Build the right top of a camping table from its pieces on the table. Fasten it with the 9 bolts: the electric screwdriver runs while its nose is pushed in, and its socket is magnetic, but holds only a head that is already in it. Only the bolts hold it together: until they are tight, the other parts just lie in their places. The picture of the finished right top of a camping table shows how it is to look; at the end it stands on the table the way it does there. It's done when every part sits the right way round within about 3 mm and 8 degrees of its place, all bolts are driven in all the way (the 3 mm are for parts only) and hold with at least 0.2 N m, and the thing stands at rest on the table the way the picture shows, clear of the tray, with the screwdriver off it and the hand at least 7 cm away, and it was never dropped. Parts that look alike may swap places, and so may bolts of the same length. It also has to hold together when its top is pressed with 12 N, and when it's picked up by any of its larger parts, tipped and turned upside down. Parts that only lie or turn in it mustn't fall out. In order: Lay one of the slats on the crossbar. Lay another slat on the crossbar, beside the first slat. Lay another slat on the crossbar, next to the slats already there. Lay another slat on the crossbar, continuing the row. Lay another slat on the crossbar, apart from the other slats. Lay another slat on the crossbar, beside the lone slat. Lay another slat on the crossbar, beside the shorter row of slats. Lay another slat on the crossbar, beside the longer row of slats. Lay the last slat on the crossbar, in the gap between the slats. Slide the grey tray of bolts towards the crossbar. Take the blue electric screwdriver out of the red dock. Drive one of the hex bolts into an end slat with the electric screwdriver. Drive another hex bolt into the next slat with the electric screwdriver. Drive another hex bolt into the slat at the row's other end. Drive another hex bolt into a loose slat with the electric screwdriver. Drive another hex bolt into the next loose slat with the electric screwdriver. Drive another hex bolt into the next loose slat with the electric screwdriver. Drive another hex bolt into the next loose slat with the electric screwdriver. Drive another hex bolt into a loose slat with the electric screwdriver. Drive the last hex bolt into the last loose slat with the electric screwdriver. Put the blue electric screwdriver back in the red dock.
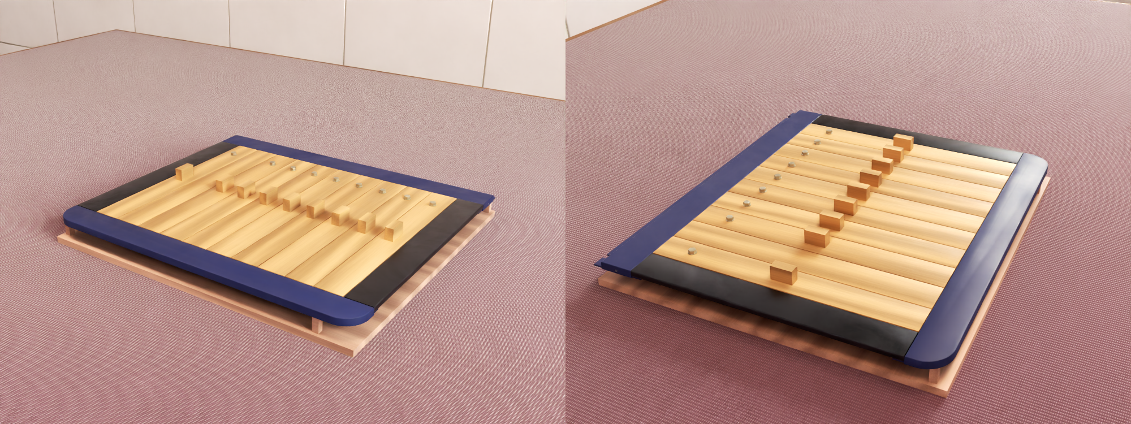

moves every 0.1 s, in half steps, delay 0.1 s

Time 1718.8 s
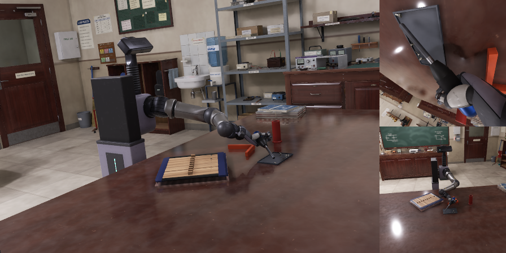C512 R576608685597477503521594526000t513541602i518548603m504534602r490545601e521592755

Rm500502501
Rm500499500
Rm500498499
hold
Rm500499500
Rm500500501
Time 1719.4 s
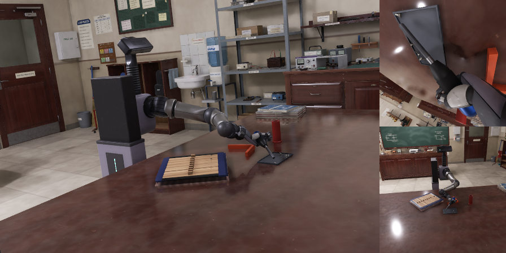C512 R576608685597477503521594526000t513541602i518548603m503536604r490545601e521592755

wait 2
Rm501499499
hold
Rm500498499
Rm500496498
hold
Rm500499500
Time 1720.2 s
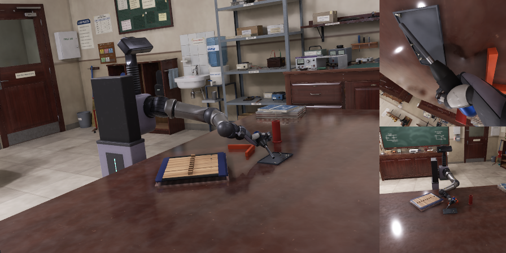C512 R576608685597477503521594526000t513541602i518548603m503535603r490545601e521592755

Rm500501501
hold
Rm501500500
Rm501498499
hold
Rm500496498
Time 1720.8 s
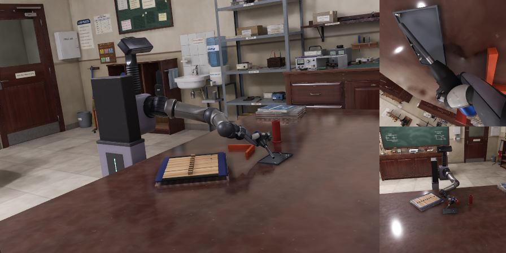C512 R576608685597477503521594526000t513541602i518549603m504536604r490545601e521592755

Rm500496497
Rm500497498
Rm501501500
hold
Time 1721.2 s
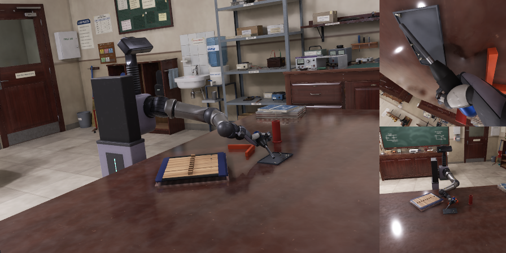C512 R576608685597477503521594526000t513541602i518549603m503536603r490545601e521592755

Rm501500500
Rt499508497m500496498
Rm500495498
Rm500497499
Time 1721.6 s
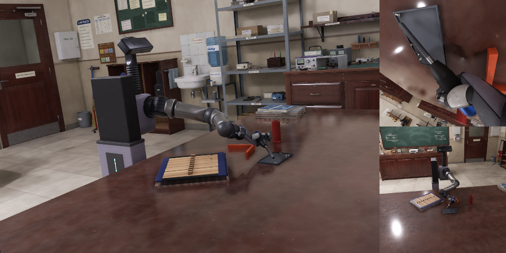C512 R576608685597477503521594526000t513541602i518549603m503536603r490545601e521592755

Rm501501501
hold
Rm501499500
Rm500496497
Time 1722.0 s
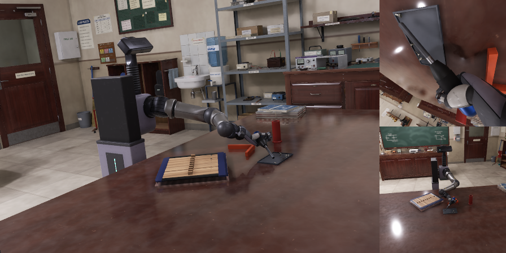C512 R576608685597477503521594526000t513541602i518549603m504537604r490545601e521592755

Rm500495497
Rm500497498
Rm501500501
hold
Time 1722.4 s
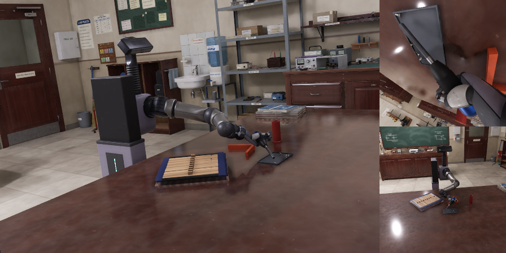C512 R576608685597477503521594526000t513541602i518549603m503536603r490545601e521592755

hold
Rm500496497
Rm500495496
Rm501497498
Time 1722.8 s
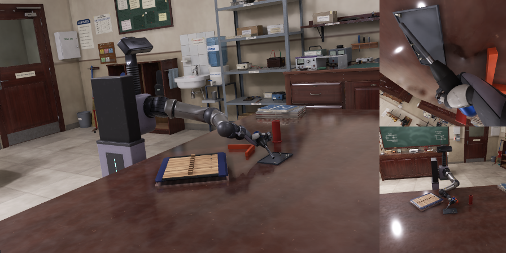C512 R576608685597477503521594526000t513541602i518549603m503536603r490545601e521592755

Rm501500500
Rm500495497
Rt498509496m500494496
Rm500496498
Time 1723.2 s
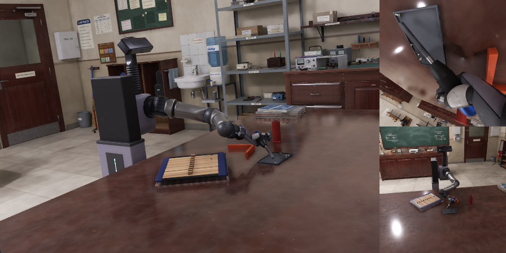C512 R576608685597477503521594526000t513541602i518549603m504535602r490545601e521592755

Rm500500501
Rm500501501
hold
Rm500498499
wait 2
Rm501500501
R499496503
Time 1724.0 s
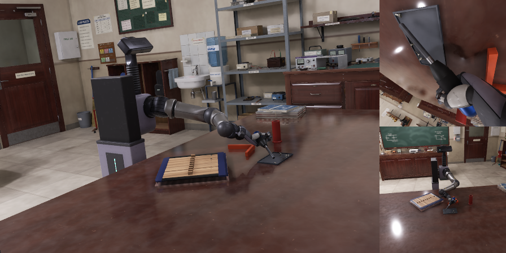C512 R576608685597477503521594526000t513541602i518549603m503536603r490545601e521592755

R509488504502502499500m501500500
R524478505504506495500m500496498
R547458505510514490500m500495497
R569438507517520486500m500497498
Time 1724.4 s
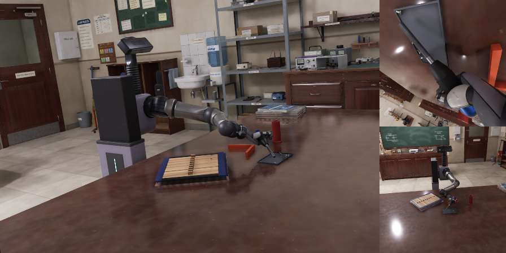C512 R578607685597475501523593528000t513541602i518549603m503536603r490545601e521592755

R577420506524526481500m500499500
R575412503531530482500m500497498
R561412494535530484500m501500500
R544416484539532487500
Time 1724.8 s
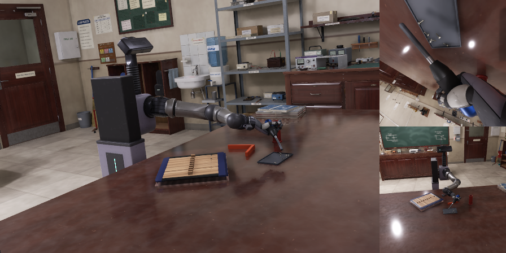C512 R590595685593468483536586536000t513541602i518549603m503535603r490545601e523589758

R525422472538532490500m500499500
R509430460538532494500t499508497m500496498
R497436451537534497500
R487444445537534497500m501498499
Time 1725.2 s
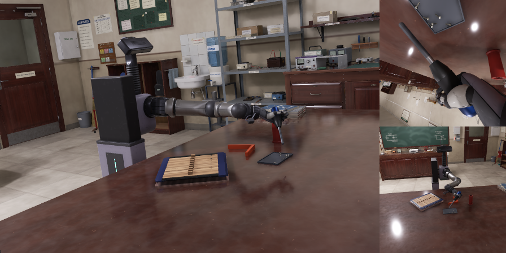C512 R594582678586471458548574546000t513541602i518548603m503535603r490545601e523583758

R480450442537534497500m501501500
R476458438535536496500m501500500
R473466437536534495500m500496498
R470474436535534493500m500495497
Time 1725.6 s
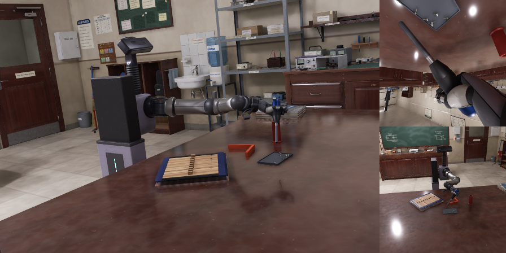C512 R592577670577478439558565550000t514541602i518549603m504537603r490545601e523580755

R471480438535534489500m500496498
R471488438536532486500m500499500
R471496438537530483500m500498499
R471506438537528481500m501500500
